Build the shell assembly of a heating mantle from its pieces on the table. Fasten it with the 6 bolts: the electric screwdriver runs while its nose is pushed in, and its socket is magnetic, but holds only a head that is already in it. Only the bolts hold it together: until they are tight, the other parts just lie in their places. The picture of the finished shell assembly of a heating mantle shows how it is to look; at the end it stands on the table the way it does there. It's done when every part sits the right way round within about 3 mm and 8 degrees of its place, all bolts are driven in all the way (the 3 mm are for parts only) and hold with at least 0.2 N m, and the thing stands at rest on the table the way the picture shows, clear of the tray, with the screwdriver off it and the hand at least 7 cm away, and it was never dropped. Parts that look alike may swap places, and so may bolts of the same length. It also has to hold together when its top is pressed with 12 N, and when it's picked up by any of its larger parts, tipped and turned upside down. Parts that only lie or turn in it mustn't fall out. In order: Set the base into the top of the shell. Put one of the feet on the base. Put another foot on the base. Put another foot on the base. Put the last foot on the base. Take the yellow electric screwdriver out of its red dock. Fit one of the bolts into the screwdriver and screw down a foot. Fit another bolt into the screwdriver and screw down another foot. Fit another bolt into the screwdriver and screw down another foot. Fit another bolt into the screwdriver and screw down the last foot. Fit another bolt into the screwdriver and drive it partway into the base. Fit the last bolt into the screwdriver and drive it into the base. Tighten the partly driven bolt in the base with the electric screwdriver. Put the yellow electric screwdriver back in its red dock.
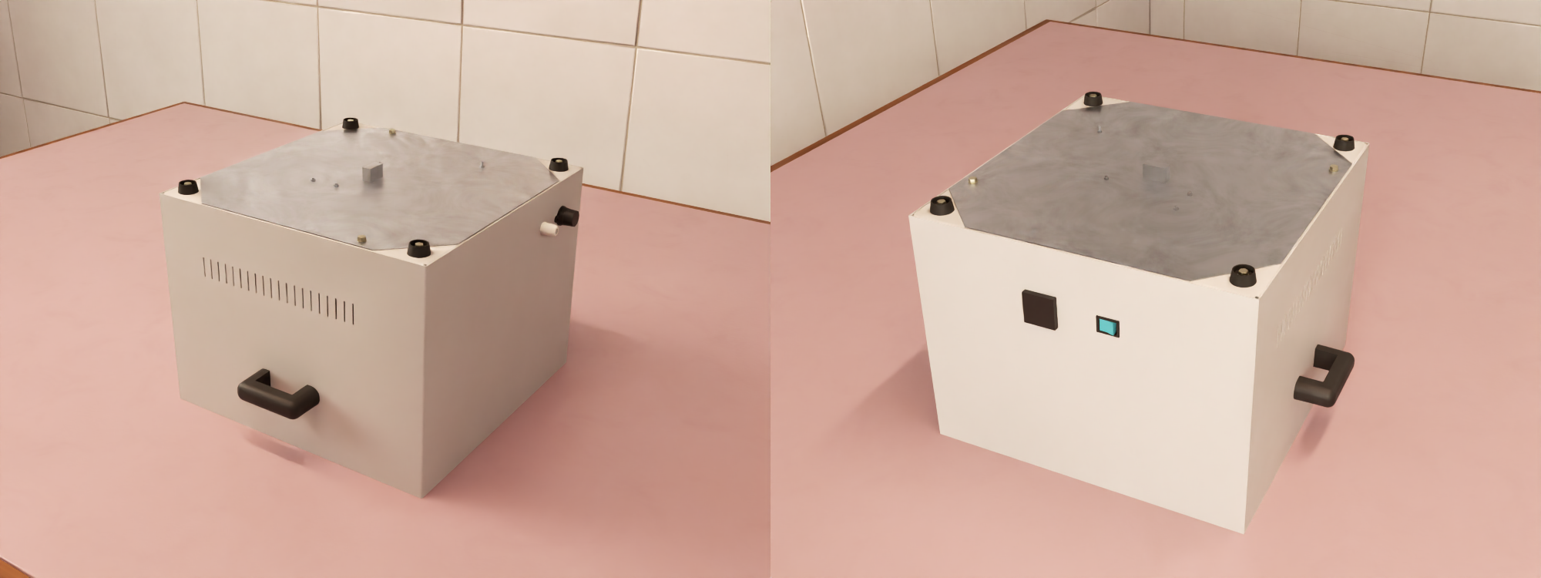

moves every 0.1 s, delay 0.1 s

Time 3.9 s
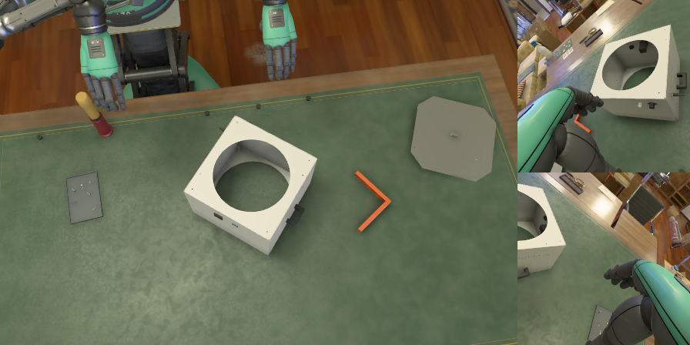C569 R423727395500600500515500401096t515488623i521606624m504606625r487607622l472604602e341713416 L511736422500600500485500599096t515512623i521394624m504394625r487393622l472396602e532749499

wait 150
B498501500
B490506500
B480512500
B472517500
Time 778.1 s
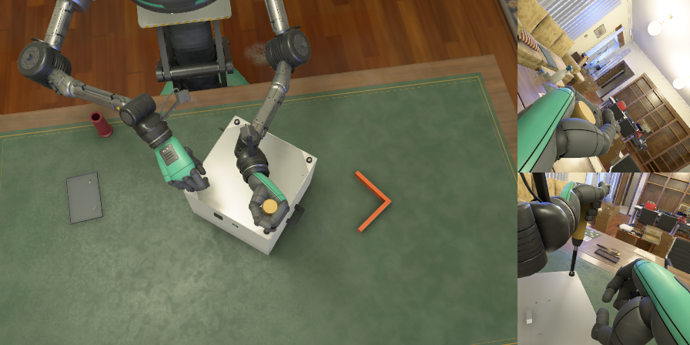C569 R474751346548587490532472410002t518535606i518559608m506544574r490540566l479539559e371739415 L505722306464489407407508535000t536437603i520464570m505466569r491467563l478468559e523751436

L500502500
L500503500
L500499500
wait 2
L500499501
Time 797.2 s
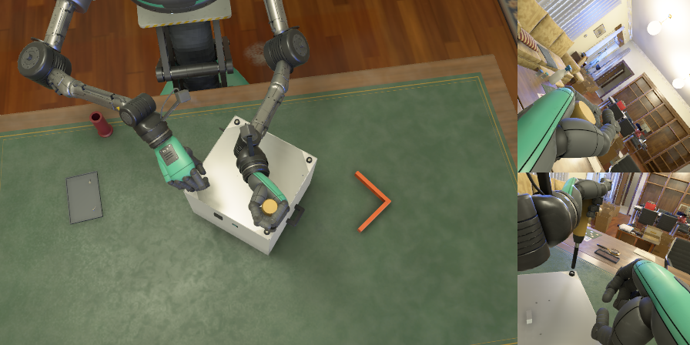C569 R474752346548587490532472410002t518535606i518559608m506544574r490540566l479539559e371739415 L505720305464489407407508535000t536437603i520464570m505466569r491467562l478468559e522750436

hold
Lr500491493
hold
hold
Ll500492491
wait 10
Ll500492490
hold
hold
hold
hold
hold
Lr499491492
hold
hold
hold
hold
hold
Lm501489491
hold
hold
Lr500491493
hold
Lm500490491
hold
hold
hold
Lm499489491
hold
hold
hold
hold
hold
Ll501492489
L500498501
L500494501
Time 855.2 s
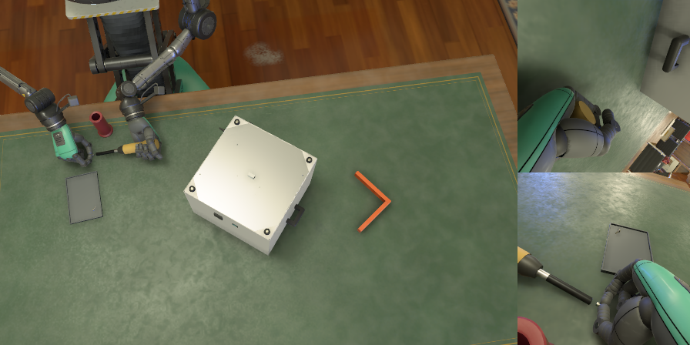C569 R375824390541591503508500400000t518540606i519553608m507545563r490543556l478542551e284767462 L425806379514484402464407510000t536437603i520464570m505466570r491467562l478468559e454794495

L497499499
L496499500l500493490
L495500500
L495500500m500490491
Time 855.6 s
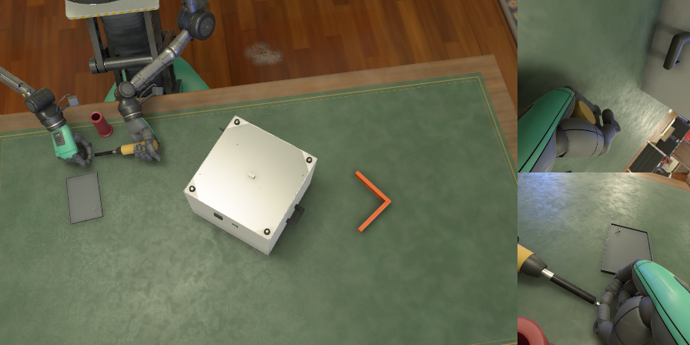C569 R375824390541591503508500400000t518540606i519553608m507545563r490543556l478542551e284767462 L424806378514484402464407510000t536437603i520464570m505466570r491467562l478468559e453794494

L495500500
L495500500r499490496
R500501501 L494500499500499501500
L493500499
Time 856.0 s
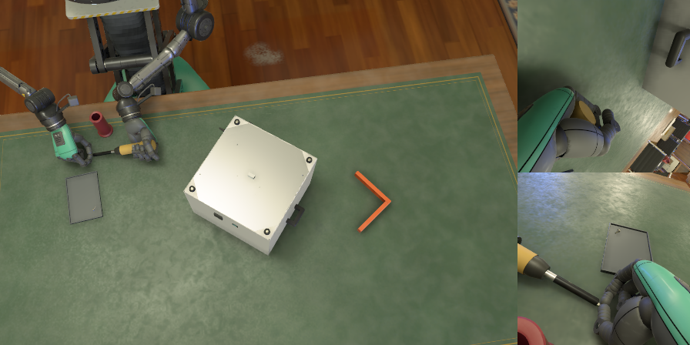C569 R375824390540591503508500400000t518540606i519553608m507545563r490543556l478542551e284767462 L423806378514484402464407510000t536437603i520464570m505465570r491467562l478468559e451794494

L493499500
hold
hold
R502502501
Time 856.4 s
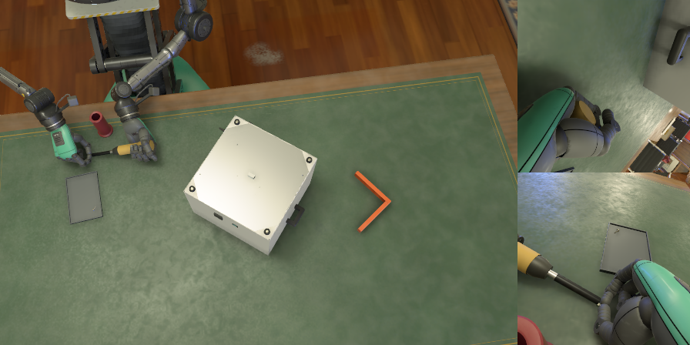C569 R374824390540591503508500400000t517541606i519553608m507545563r490543556l478542551e283767462 L422805378514484402464407510000t536437603i520464570m505465570r491467562l478468559e451794493

Ll501492489
R502501501
hold
hold
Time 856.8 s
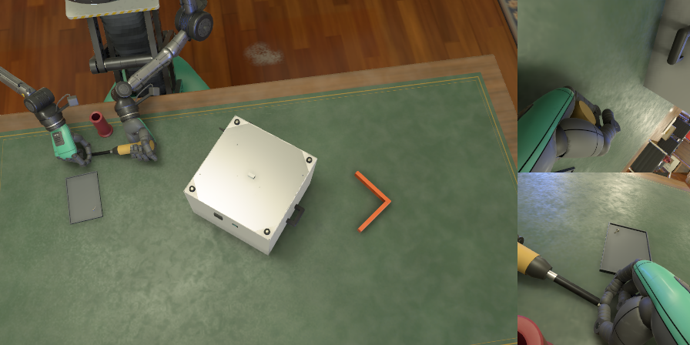C569 R374824390540591503508500400000t517540606i519553608m507545563r490543556l478542551e283767462 L422806378514484402464407510000t536437603i520464570m505465570r491467562l478468559e451794493

hold
Li501492485
Lm500490490r498490495
hold
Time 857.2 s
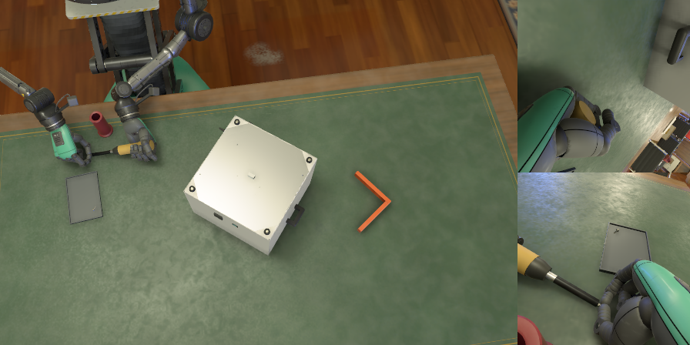C569 R374824390540591503508500400000t517541606i519553608m507545563r490543556l478542551e283767462 L422806378513484402464407510000t536437603i520464570m505466570r491467563l478468559e451794493

hold
R503502501 Ll500493490
L498500500
hold
L498500500r500491494
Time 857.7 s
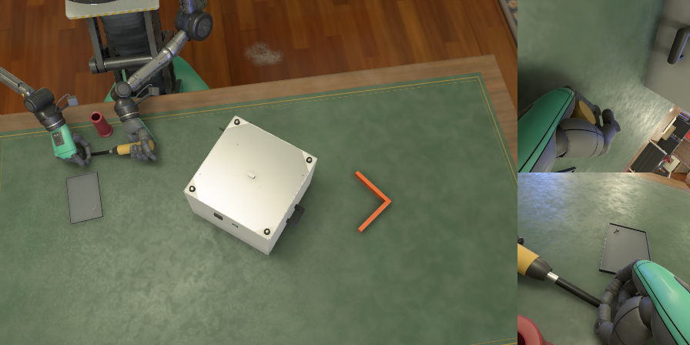C569 R374824390541591503508500400000t517541606i519553607m507545563r490543556l478542551e283767462 L421806378514484402464407510000t536437603i520464570m506466569r491467563l478468559e451794493

hold
hold
hold
Lm500490491
L498499499r499491493
L498499498
hold
Ll501492490
hold
Rt502507497 L499500500
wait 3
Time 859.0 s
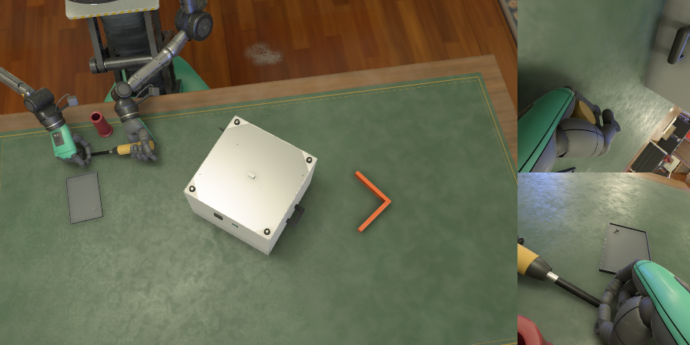C569 R374824390541591503508500400000t517541606i519553607m507545563r490543556l478542551e283767462 L422806378514484402464407510000t536437603i520464570m506466569r491467562l478468559e451794493

hold
Ll500492490
Lr500491493
hold
L499499500
L501499500
L503500500500499501500
Rt502506497 L504500500
Rt501503499i501497499
Rt500499500i500501500
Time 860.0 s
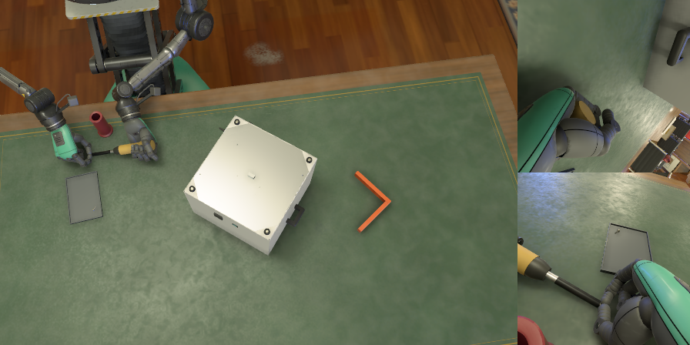C569 R375824390541591503508500400000t518540606i519553608m507545563r490543556l478542551e284767462 L423806378514484402464407511000t536437603i520464570m506466569r491467562l478468559e452794494

hold
Rt499498500i499502500 Li501492486
Rt499497500i499503500
Rt499494501i499505500 Lm499489491
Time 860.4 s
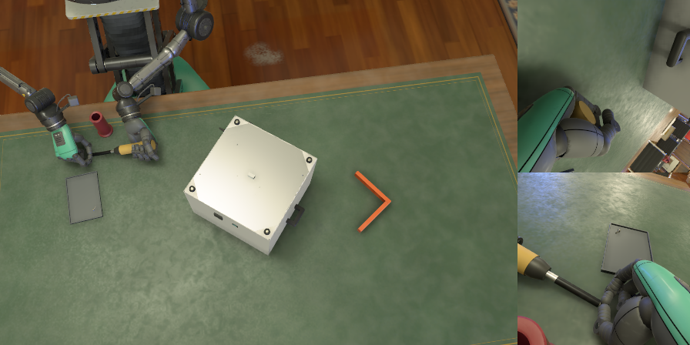C569 R375824390541591503508500400000t518540605i519554607m507545563r490543556l478542551e284767462 L423806378514484402464407510000t536437603i520464570m506466569r491467562l478468559e452794494

Rt500494501
Rt500494501i499505501
Rt500495501
Rt499496502 Lr499491494
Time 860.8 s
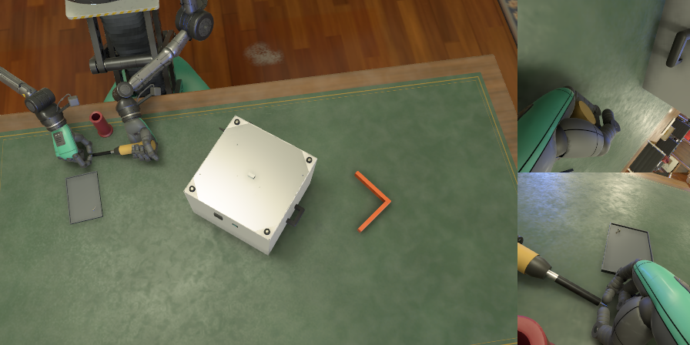C569 R375824390541591503508500400002t518535605i518558607m507545563r490543556l478542551e284767462 L423806378514483402464407511000t536437603i520464570m505466569r491467562l478468559e451794494

Rt499495502i499503502m500499503r500499502l500499502
Rt500499501i500500501m500498511r500498509l501497508
R499499500t500503499i500497499m500498509r500498507l501498506 L501499500
R498497500t501506498i501494497m500500503r500500502l501499502 L502498500
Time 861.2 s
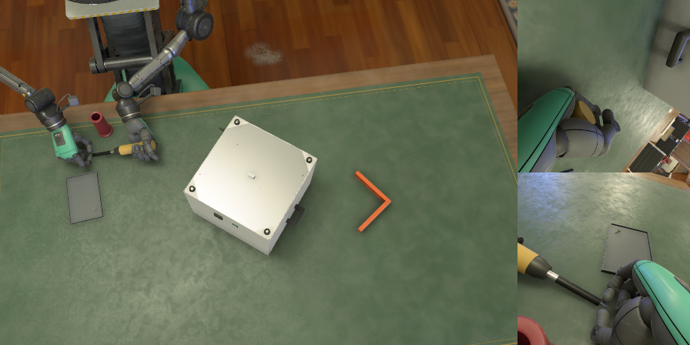C569 R375824390541591503508500400003t518534605i518559607m507543569r490541562l479540556e284767462 L423806378514483402464407511000t536437603i520464570m505466569r490467563l478468559e451794494

R497493500t501506498m500500497r500500497l500500498 L503495501
R496488500t500498502i500503502m500500502r500500502l500500502 L503492501m500489491
R496486501i499505503m500499504r500499503l500500502 L503491501r500491493
R496487501m500499503r500499503l500500502 L503491500
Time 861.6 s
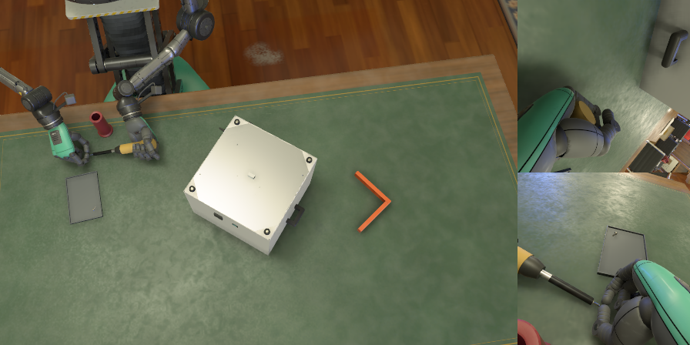C569 R373821390541591503508500400000t518537605i519556606m507543571r490540563l479539557e282765462 L424804378514483402464407511000t536437603i520464570m505466569r490467563l478468559e452794494

R497491500m500500502r500500502l500500502 L502494500
Rm500501501 L501496500
hold
hold
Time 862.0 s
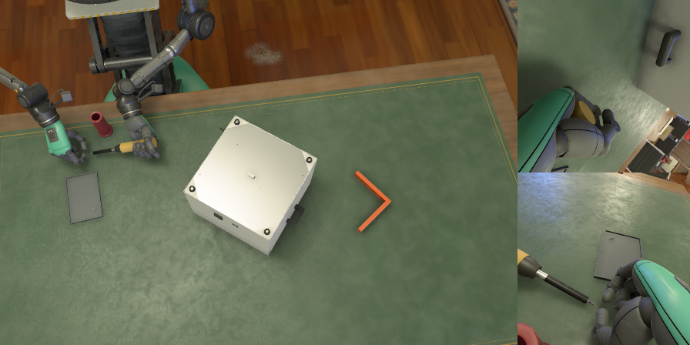C569 R373818390541591503508500400002t518534607i518560608m507543574r490540566l479539560e281763462 L425802378514483402464407510000t536437603i520464570m505466569r491467562l478468559e453794494

hold
Lm500490491
hold
hold
Ll500492491
hold
hold
Li502492486
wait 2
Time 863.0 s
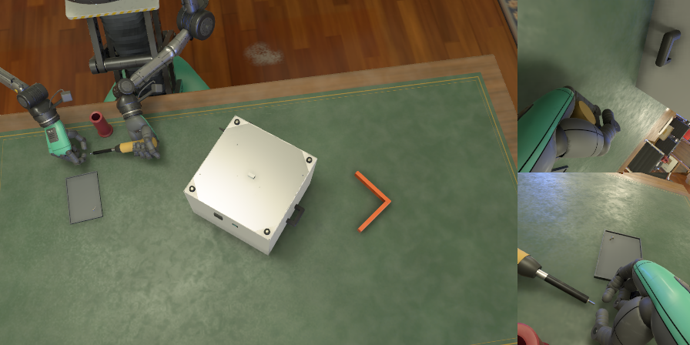C569 R373818390541591503508500400002t518534607i518560608m507543574r490540566l479539560e281764462 L425802378514483402464407511000t536437603i520464570m505466569r491467562l478468560e453794494

hold
Li501492486
hold
Ll500492490
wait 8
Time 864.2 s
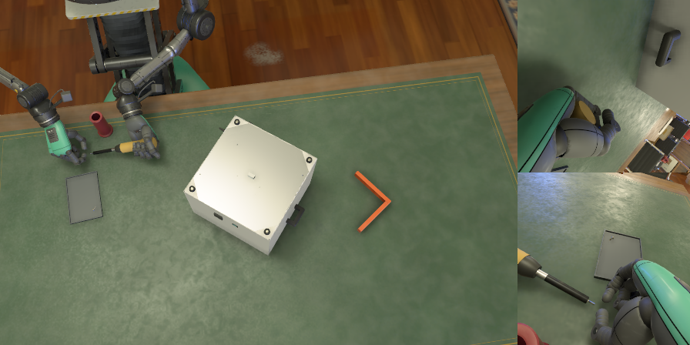C569 R373818390541591503508500400002t518534607i518560608m507543574r490540566l479539560e281764462 L425802378514483402464407511000t536437603i520464570m506466569r491467562l478468559e453794494

Lm501489491
hold
hold
Ll500493489
Lm500490491
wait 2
Lm499489491l501492490
hold
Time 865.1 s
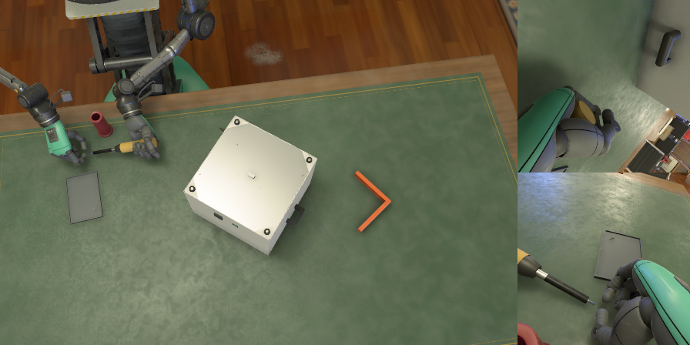C569 R373818390541591503508500400002t518534607i518560608m507543574r490540566l479539560e281764462 L425802378514483402464407511000t536437603i520464570m505466569r491467562l478468559e453794494

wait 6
Li501492487
hold
Ll500492490
hold
hold
hold
hold
hold
R500495500 L500494500
R501489500 L501487499500501499500
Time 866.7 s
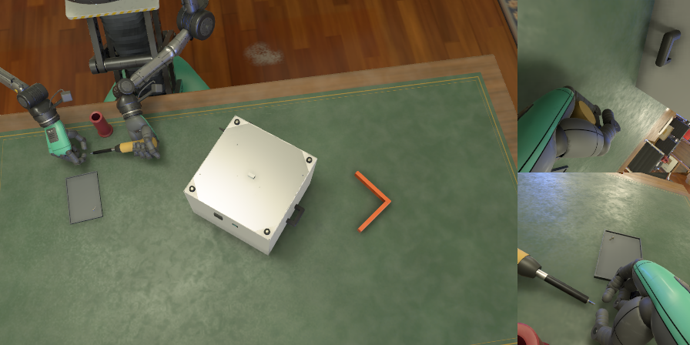C569 R373817390541591503508500400002t518534607i518560608m507543574r490540566l479539560e281763462 L425801378514483402464407510000t536437603i520464570m505466569r491467562l478468559e453794494

R510482497499499500500 L505477496497506495500e516497496
R521479492498497501500 L511469493493511490500
R531476489497495501500 L515463490490515486500
R535476488497495501500 L515460489489516485500
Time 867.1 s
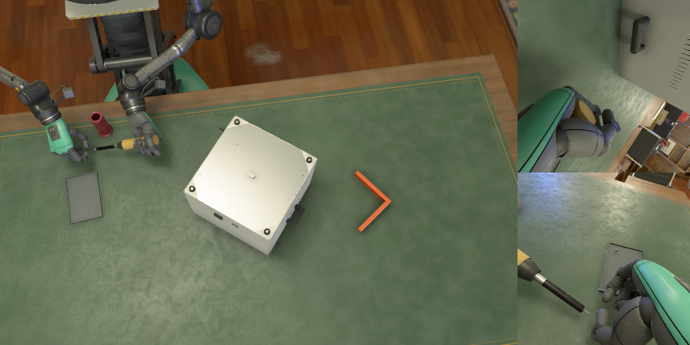C569 R380809387540592502512497401002t518534607i518560608m507543574r490540566l479539560e285765457 L428789376498474404454415524000t536437603i520464570m505466569r491467562l478468559e463792493

R535477488497496500500 L515460489489516485500e544483495
R535478487497496500500 L515460489489516484500r499491494
R534478487497495500500 L516461489489516484500l500492491
R534478487497495501500e528500476 L516461488489517485500
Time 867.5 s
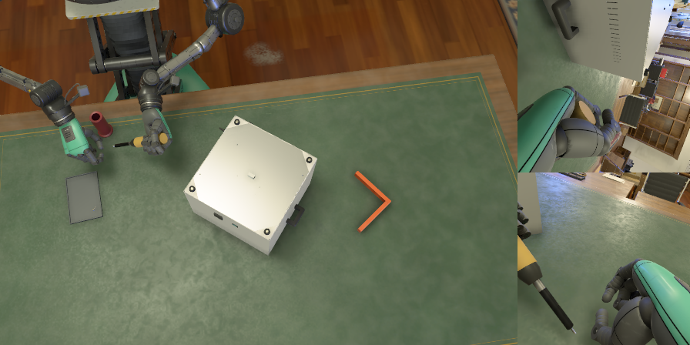C569 R395800382540592501519493402002t518534607i518560608m507543574r490540566l479539560e297769448 L433772371469463412444432548000t536437603i520464570m505466569r490467563l478468559e480784492

R535478487497496501500 L516460488489517485500
R536478487496496500500 L516459488489516484500m500490491
R535477487496495500500 L517459488489516484500r500491493
R534476486497495500500 L516459487489516484500
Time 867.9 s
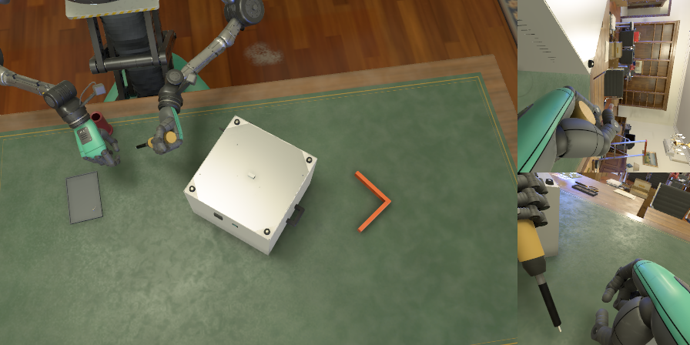C569 R410791377539592500526489404002t518534607i518560608m507543574r490540566l479539560e310768439 L439755367441460430446455571000t536437603i520464570m505466570r490467563l478468560e495772489

R534475486497496500500 L516459487489516484500
R534476487496496501500 L515458487489516484500
R534478488496496501500 L515457487489516484500l501492490
R533480487497496500500e530485484 L514458487489516484500i500492486
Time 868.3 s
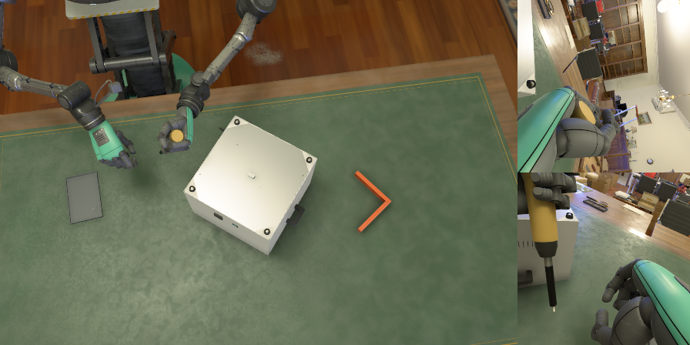C569 R424781371538593498532485406002t518534607i518560608m507543574r490540566l479539560e324764431 L444738362419467452457480588000t536437603i520464570m505466570r491467563l478468560e502760484

R533480488497496500500 L514458487489516484500e499486478
R533479488496496500500 L515458487490516484500
R532480490497496500500 L514463487491515485500
R529480490497496500500 L513468488491513487500
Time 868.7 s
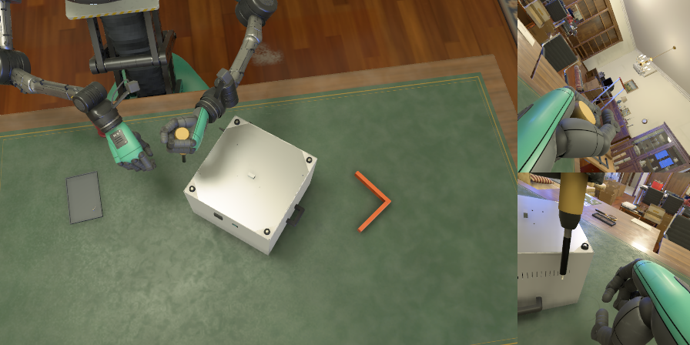C569 R439773366537593497538482409002t518534607i518560608m507543574r490540566l479539560e337757426 L450722358405481477476502597000t536437603i519464570m505466570r491467563l478468560e500755474

R521484492497497500500 L508484492494508491500
R513489495 L503500497i501492486l500493490
R506494498 L500507500
L500503501m501490491
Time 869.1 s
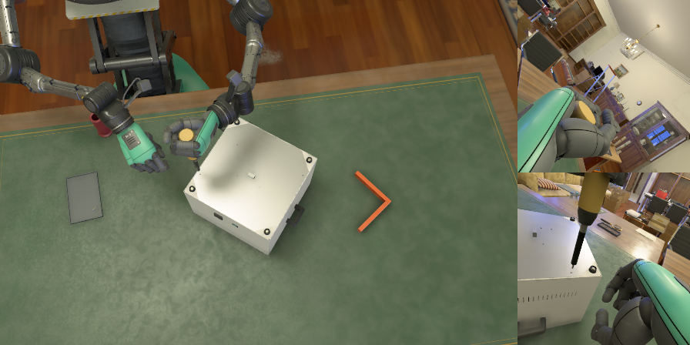C569 R445768364537593496540480411002t518534607i518560608m507543574r490540566l479539560e344753424 L452720356402488485484508598000t536437603i519464570m505466570r491467563l478468559e498753468

R500499500 L500499501500500499500
hold
hold
Lm500490491r500491492
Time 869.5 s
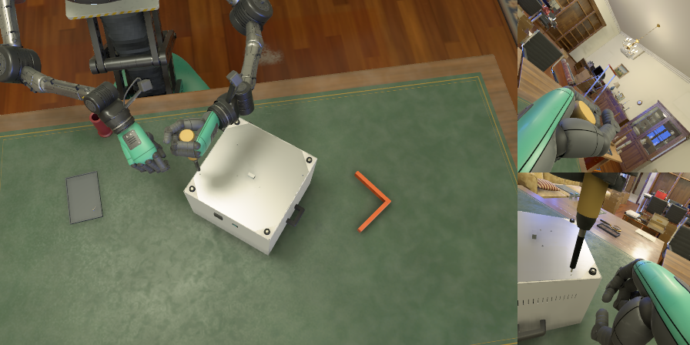C569 R445768363537593496540479411002t518534607i518560608m507543574r490540566l479539560e344753424 L452720356402488485484508598000t536437603i519464570m506466569r491467562l478468559e498753468

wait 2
Li502492487
Lr499491494
hold
Lm499490491
hold
Lr499490495
hold
Li501492486l501492489
hold
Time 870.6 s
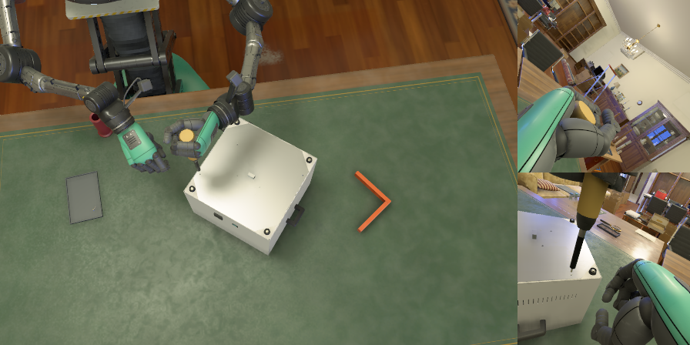C569 R445768363538593496540479411002t518534607i518560608m507543574r490540566l479539560e344753424 L452720356402488485484508598000t536437603i520464570m505466569r491467562l478468559e498753468

hold
hold
hold
hold
Lm500490491r500490495
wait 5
Lr499490496
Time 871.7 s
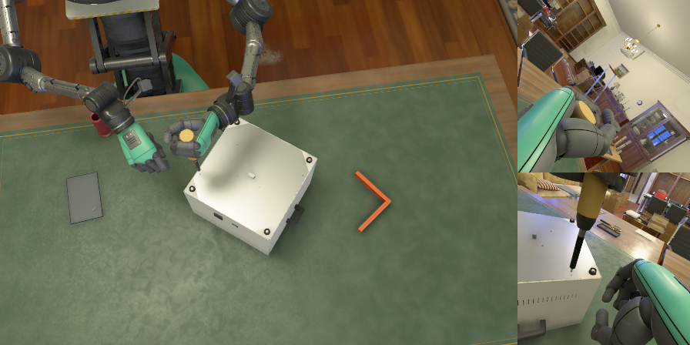C569 R445768364538593496540479411002t518534607i518560608m507543574r490540566l479539560e344753424 L452720356402488485484508598000t536437603i520464570m505466569r491467562l478468559e498753468

Ll500493490
hold
hold
hold
Lr499491494
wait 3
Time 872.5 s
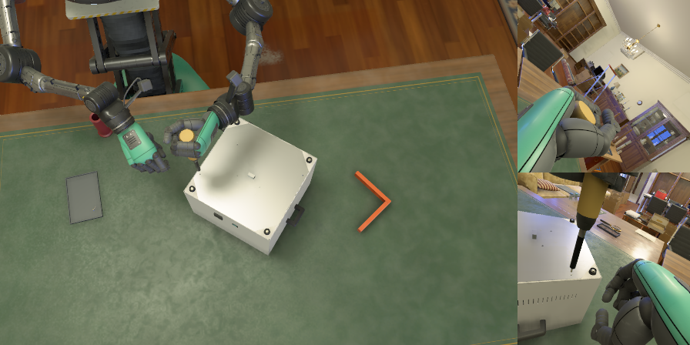C569 R445768364538593496540479411002t518534607i518560608m507543574r490540566l479539560e344753424 L452720356402488485484508598000t536437603i520464570m505466569r490467563l478468559e498753468

Lm501490491
Lr499491493
hold
hold
Lm500490491l501492490
hold
Lr500491493
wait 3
Lm499490491
hold
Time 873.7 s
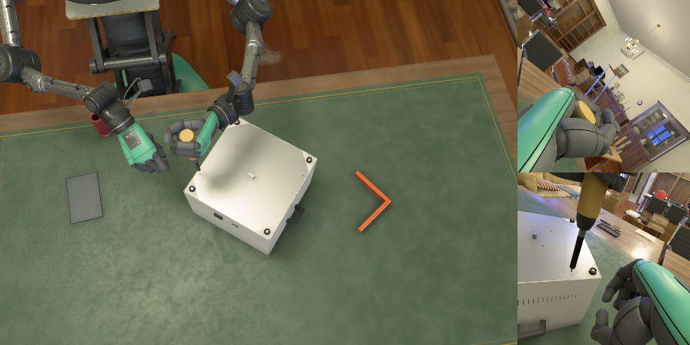C569 R445768364538593496540479411002t518534607i518560608m507543574r490540566l479539560e344753424 L452720356402488485484508598000t536437603i520464570m506466569r491467563l478468559e498753468

hold
Ll500492490
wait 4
Li500492486
hold
hold
Li501492486
Lm500490491
hold
hold
hold
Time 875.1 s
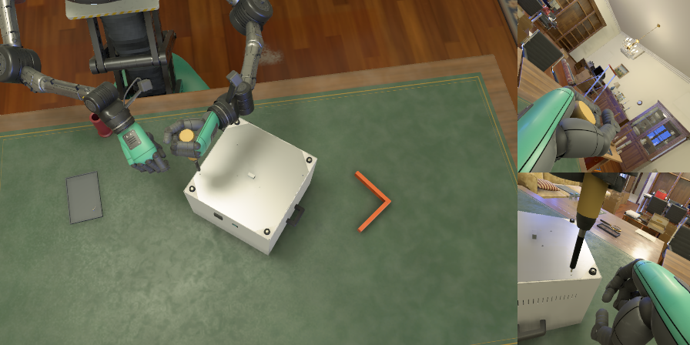C569 R445768364538593496540479411002t518534607i518560608m507543574r490540566l479539560e344753424 L452720356402488485484508598000t536437603i519464570m505466569r491467563l478468559e498753468

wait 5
Lm501489491
hold
hold
hold
Li502492486
hold
Lm500490491
hold
hold
Lm499490491
hold
Li501492486
hold
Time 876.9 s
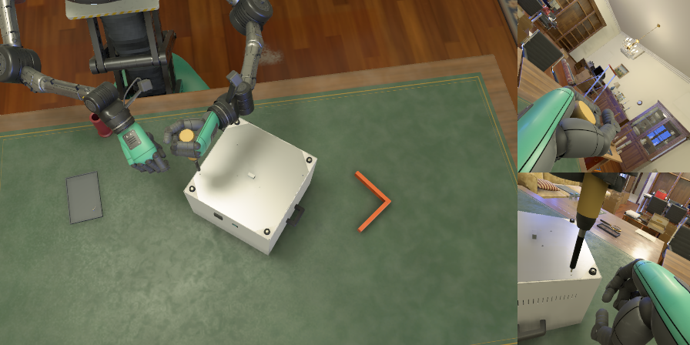C569 R445768364538593496540479411002t518534607i518560608m507543574r490540566l479539560e344753424 L452720356402488485484508598000t536437603i520464570m505466569r491467563l478468559e498753468

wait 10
Lm500489491
hold
hold
hold
hold
hold
